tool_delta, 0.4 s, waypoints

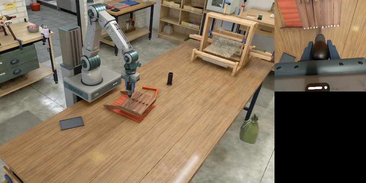R -10 863 1322, 0 100 -3, 86 -1 -51, 34. Base. Camera 1863, 2 55 83, 100 -4 0

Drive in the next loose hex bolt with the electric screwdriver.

R501499511500500500490 B500500500
